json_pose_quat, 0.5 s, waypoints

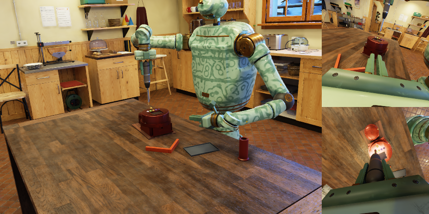R 437 -159 341, 1 0 -100, -94 34 0, 36. L 379 159 143, 25 -96 -10, -97 -25 1, 8. Base. Camera 1244 1215 615, -52 -80 -29, -83 56 -6
{"right": {"position": [0.437, -0.159, 0.341], "rotation": [0.003, -0.574, 0.819, 0.000], "gripper": 0.036}, "left": {"position": [0.379, 0.159, 0.143], "rotation": [0.411, 0.589, -0.452, 0.529], "gripper": 0.008}, "base": [0.000, 0.000, 0.000]}

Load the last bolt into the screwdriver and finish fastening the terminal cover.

{"right": {"position": [0.450, -0.252, 0.322], "rotation": [0.001, -0.574, 0.819, -0.002], "gripper": 0.026}, "left": {"gripper": 0.009}}
